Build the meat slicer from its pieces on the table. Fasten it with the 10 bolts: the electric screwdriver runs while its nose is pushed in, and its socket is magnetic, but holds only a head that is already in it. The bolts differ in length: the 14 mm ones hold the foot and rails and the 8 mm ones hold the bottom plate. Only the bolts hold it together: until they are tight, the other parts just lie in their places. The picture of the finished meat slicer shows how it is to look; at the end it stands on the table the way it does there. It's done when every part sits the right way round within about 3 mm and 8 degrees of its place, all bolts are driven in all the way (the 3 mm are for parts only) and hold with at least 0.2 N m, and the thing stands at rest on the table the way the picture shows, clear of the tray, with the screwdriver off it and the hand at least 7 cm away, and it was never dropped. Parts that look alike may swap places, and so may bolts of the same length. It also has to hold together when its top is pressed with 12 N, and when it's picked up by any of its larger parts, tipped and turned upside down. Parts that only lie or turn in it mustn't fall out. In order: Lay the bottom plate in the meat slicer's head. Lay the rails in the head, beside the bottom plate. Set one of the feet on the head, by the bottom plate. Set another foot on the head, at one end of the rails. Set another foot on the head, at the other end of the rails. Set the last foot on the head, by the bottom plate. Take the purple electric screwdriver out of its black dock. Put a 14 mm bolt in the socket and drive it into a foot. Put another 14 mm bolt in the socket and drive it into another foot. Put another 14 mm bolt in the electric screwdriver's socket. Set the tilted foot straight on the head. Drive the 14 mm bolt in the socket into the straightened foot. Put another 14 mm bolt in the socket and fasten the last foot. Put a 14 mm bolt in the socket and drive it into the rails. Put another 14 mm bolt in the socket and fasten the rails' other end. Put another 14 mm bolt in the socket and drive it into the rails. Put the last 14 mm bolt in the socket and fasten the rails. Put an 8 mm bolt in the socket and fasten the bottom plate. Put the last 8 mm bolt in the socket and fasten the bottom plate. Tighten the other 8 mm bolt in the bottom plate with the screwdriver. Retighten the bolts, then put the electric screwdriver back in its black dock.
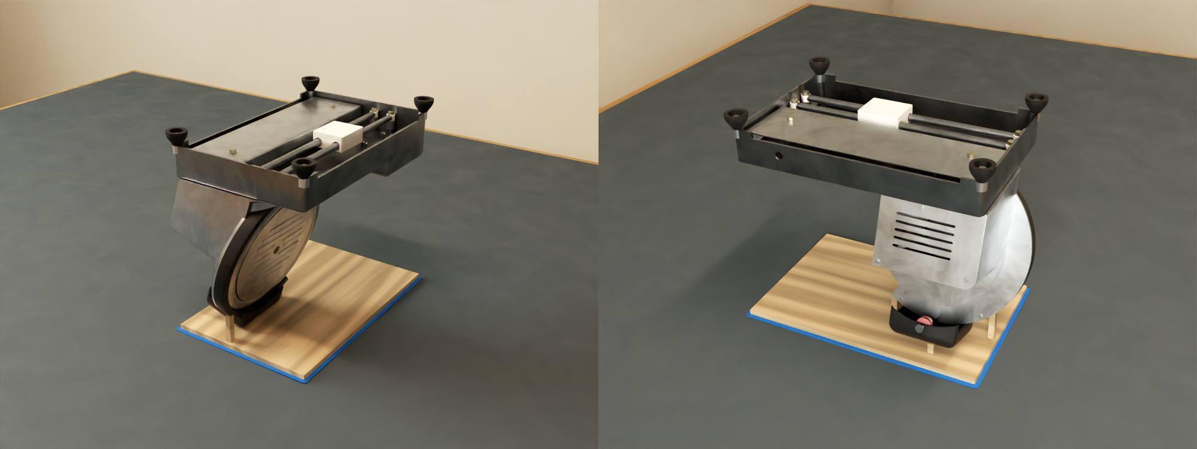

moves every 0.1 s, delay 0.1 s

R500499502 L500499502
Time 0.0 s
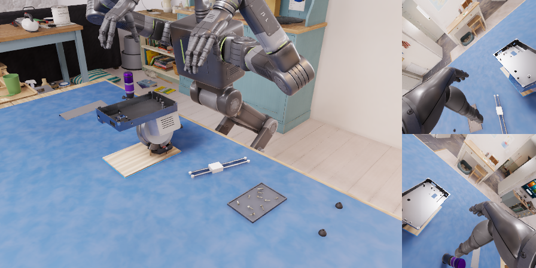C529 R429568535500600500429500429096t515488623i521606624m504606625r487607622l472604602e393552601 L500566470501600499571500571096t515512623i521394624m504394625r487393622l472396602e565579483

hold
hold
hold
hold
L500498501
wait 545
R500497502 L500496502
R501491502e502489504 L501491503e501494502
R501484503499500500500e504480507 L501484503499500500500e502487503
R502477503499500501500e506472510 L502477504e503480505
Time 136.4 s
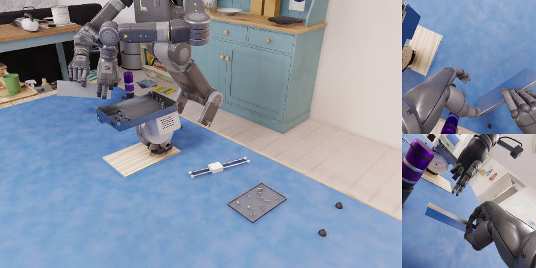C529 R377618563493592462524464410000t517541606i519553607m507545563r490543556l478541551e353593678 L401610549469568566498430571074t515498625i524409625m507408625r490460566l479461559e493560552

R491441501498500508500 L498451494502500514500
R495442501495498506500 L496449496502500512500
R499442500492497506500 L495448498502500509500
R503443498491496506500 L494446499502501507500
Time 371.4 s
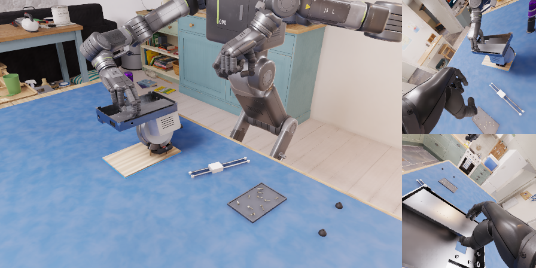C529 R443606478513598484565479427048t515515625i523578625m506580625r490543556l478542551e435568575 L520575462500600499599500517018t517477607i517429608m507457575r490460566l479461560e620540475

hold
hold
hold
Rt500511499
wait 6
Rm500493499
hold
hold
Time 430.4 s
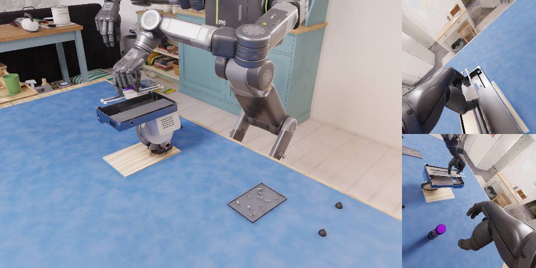C529 R413574568500600499483499402064t515507625i524586625m506586626r490540566l478540559e427544667 L440597492500600499574501567020t515479624i515431625m507455563r490457556l478458550e533557475

R502499500 L500512501500499500500
L501506501
Li503519495
hold
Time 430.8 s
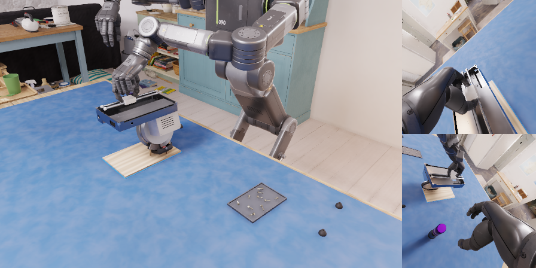C529 R414574568500600499483499402064t515507625i524586625m506586626r490540566l478540559e427544667 L439602493501600499573500568020t515479624i515431625m507455563r490457556l478458550e531559477

hold
hold
L501499499
hold
Lt502479494
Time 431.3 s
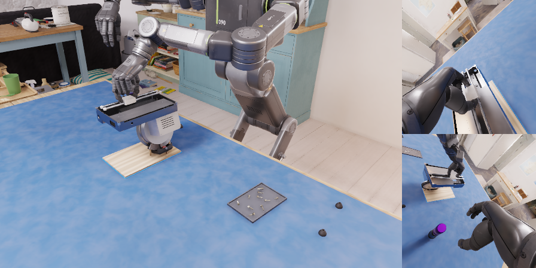C529 R413574568500600499483499402064t515507625i524586625m506586626r490540566l478540559e427544667 L439602493500600499573501568020t515478624i515431625m507455563r490457556l478458550e531559477

hold
Li503520494
Lt502480495
hold
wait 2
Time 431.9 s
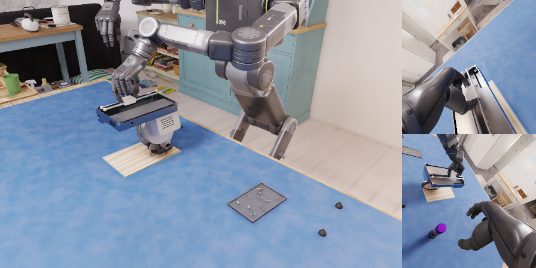C529 R413574568500600499483499402064t515507625i524586625m506586626r490540566l478540559e427544667 L439602493500600499573501568020t515478624i515431625m507455563r490457556l478458550e531559477

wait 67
Lt502481496i503519495
L502499500t501483496i502517495
L502500500t501485497i502516496
L502502499t501486497i502515497
L502504499500500501500i502514497
L502505499t501487497i502513497
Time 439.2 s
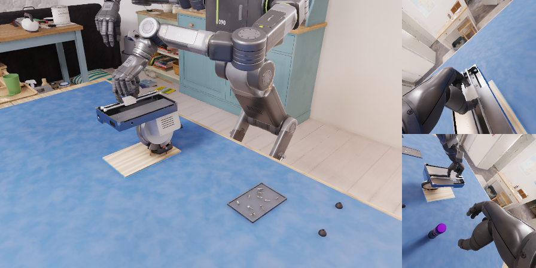C529 R413574568500600499483499402064t515507625i524586625m506586626r490540566l478540559e427544667 L439602493500600499573501568020t515478624i514431626m507455563r490457556l478458550e531559477

L502506500
L502505501
L502504500t501488498
L502502500i502512497
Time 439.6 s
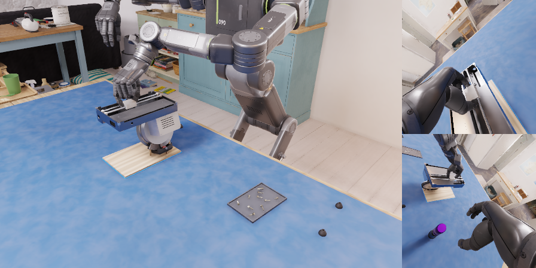C529 R413574568500600499483499402064t515507625i524586625m506586626r490540566l478540559e427544667 L439605492500600499573501568020t515479624i515431626m507455563r490457556l478458550e532561477

L501501500
L501500500
hold
hold
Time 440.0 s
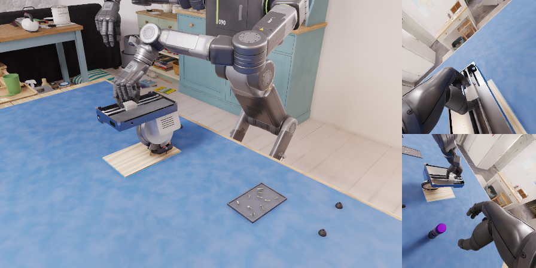C529 R413574568500600499483499402064t515507625i524586625m506586626r490540566l478540559e427544667 L439606492500600499573501568021t515479624i515431626m507455563r490457556l478458550e532561478

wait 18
Li501511497
hold
hold
hold
hold
hold
hold
hold
hold
hold
hold
hold
hold
Li502511498
hold
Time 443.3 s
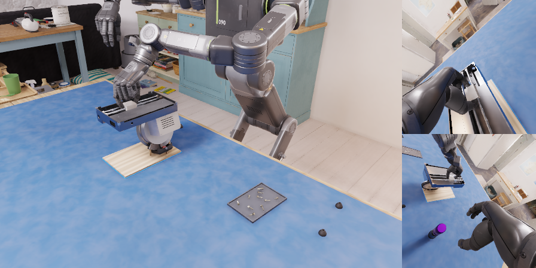C529 R413574568500600499483499402064t515507625i524586625m506586626r490540566l478540559e427544667 L439606492500600499573501568021t515479624i514431625m507455563r490457556l478458550e532561478

hold
hold
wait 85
L502499500501500501500
L502500500
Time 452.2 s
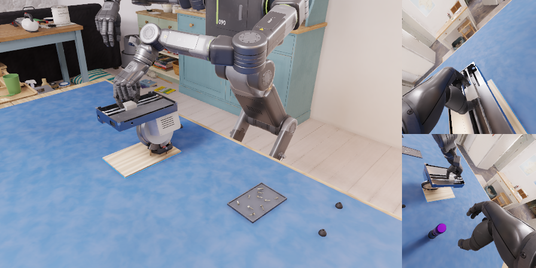C529 R413574568500600499483499402064t515507625i524586625m506586626r490540566l478540559e427544667 L439606492500600499573501568020t515479624i515431626m507455563r490457556l478458550e532561478

hold
L501500500
L501500500
L501500500
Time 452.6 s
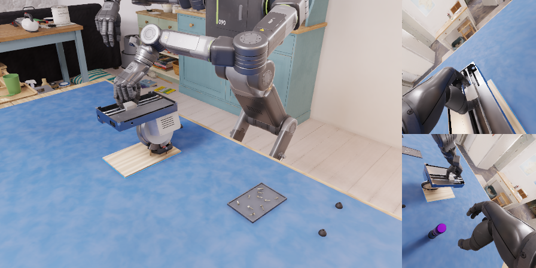C529 R413574568500600499483499402064t515507625i524586625m506586626r490540566l478540559e427544667 L439607492499600500573501568020t515479624i515431626m507455563r490457556l478458550e532562477

hold
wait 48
L502499500500499500500
hold
L501499500
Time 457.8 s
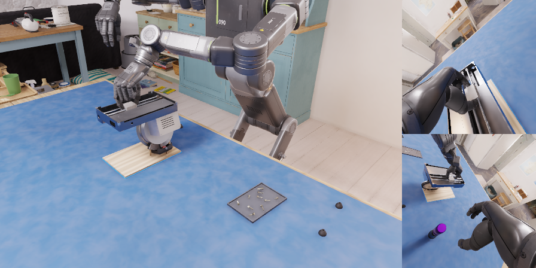C529 R413574568500600499483499402064t515507625i524586625m506586626r490540566l478540559e427544667 L439607492499600500573501568020t515479624i515431626m507455563r490457556l478458550e532562478

L501499500
L501499499
hold
L501499499
hold
L502499500500501500500
hold
L503499501
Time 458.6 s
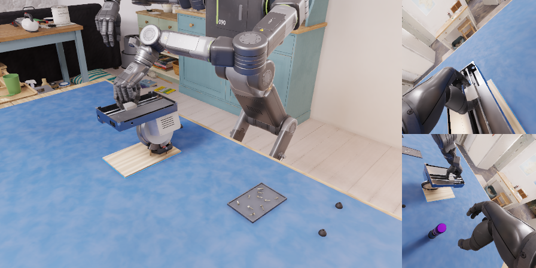C529 R413574568500600499483499402064t515507625i524586625m506586626r490540566l478540559e427544667 L439607492499600500573501568020t515479624i515431626m507455563r490457556l478458550e532562478

hold
hold
R502498500 L502498501500499500500
hold
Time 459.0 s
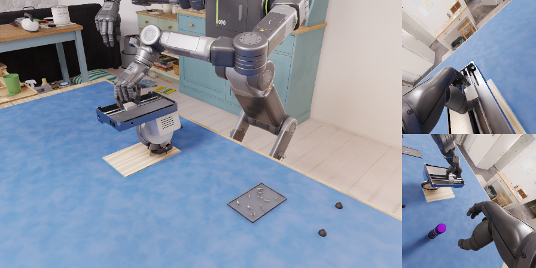C529 R413574568500600499483499402064t515507625i524586625m506586626r490540566l478540559e427544667 L439607492499600500573501568020t516478624i515430626m507455563r490457556l478458550e532562477

L501499500
hold
Li502513497
hold
L501500499
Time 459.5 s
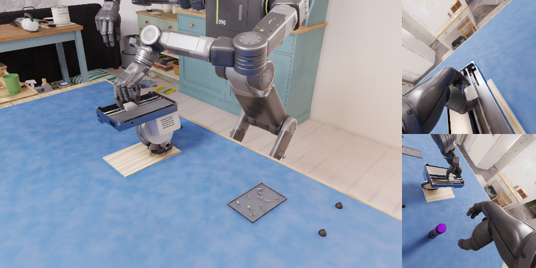C529 R414574568500600499483499402064t515507625i524586625m506586626r490540566l478540559e427544667 L439607492499600500573501569020t515478624i515430626m507455563r490457556l478458550e532562478

hold
Li501512497
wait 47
Lt501492498i501508498
Lt500498500i500502500
Lt500501500i500499500
Lt500501500i500498500
Lt500502500i500498500
Lt500502500i500498500
Lt500507500i500492500m500501503r500501502l500501501
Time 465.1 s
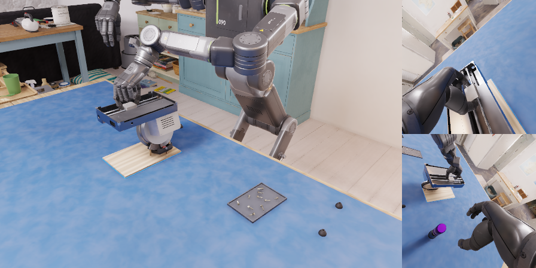C529 R413574568500600499483499402064t515507625i524586625m506586626r490540566l478540559e427544667 L439608492499600500573501569024t516481624i515428626m507455563r490457556l478458550e532562478

Lt500512500i500486500m500501506r500500504l500501503
Lt499512499i500486499r500501504l501502506
Lt499509499i500490499m499500506r500503504
Lt499506499m499500506r500503504l500500502
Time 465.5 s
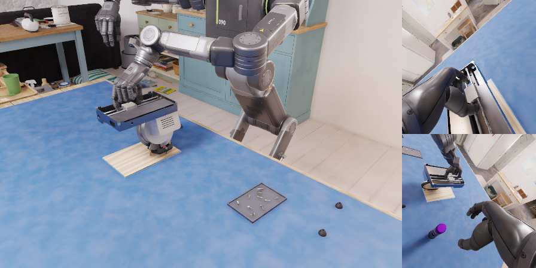C529 R413574568500600499483499402064t515507625i524586625m506586626r490540566l478540559e427544667 L439608492499600500573501569041t516491624i515415625m507456568r490458560l479460555e532562478

Lt499500500i499499500r500501505l500500504
Lt500493501i500507501m500500502
Lt500487500i500512500m500500498r500499500l501500500
Lt501485500i501514500m500500497r500500497
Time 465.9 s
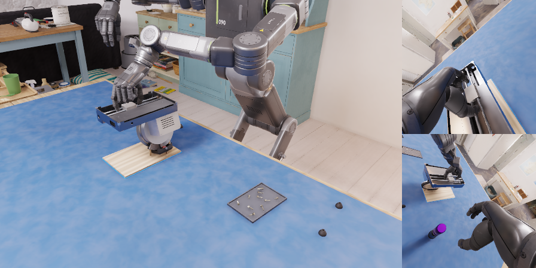C529 R413574568500600499483499402064t515507625i524586625m506586626r490540566l478540559e427544667 L439608492499600500573501569039t515491624i515416625m506457574r490460565l479461559e532562478

Lt500489499i500510499m500500497r500500497
Lt500496500i500503500m500500497r500500497l500500498
Lt500496500i500503500m501500497r500500497l500500498
L501498500t500497500i500501500m501500497l500500498
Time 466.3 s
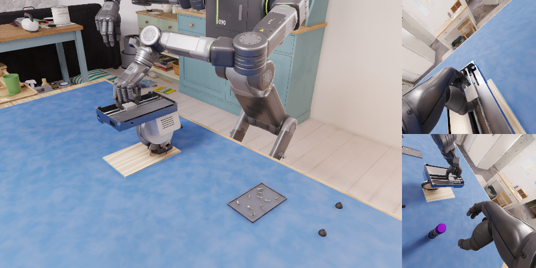C529 R414574568500600499483499402064t515507625i524586625m506586626r490540566l478540559e427544667 L439608492499600500573501569023t516480624i516427625m506456569r490460562l479460556e532562478

L501496500r500499498l500499498
L501492500r500499500l500499500
L501484500t500498500m500500502r500499501l500500501e499490498
L501478500r500500503l500501502
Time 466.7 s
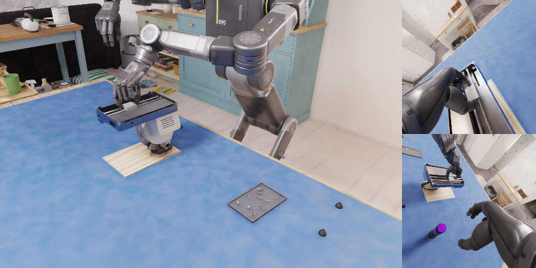C529 R413574568500600499483499402064t515507625i524586625m506586626r490540566l478540559e427544667 L439606492499600500573501569022t516479624i516428625m507457567r490459560l479459554e532562478

L501477500t499505500i499494500m499500506r500501506l500502505
L502481501t499508500i499492500m499500506
L502488500t499510500i499491500r500501503
Lr500500501
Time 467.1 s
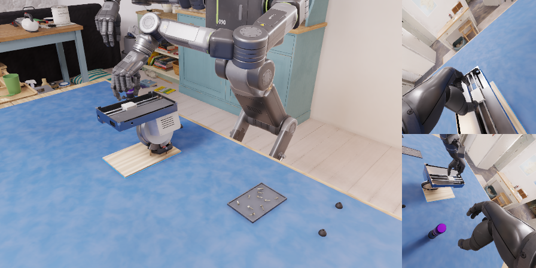C529 R413574568500600499483499402064t515507625i524586625m506586626r490540566l478540559e427544667 L439598493499600500573501569029t515484624i515422625m506457574r490460566l478461559e531558477

hold
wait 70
Rt500499499i500501500m500499499
Rt500495500i498507501m499485494
Rt500488500i495513500m499466479
